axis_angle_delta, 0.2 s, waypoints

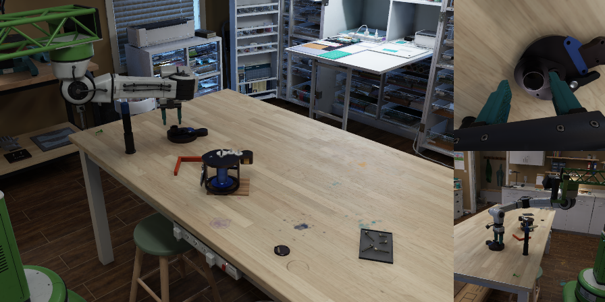R 839 147 80, 0 0 -100, 76 -66 0, 58. Base. Camera -394 -1416 896, 64 63 -44, 69 -72 -2

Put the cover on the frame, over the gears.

position: 0.2 -0.7 0.1; rotation: -0.02 -0.04 -1.00 1.6
base: 0.0 0.0 0.0
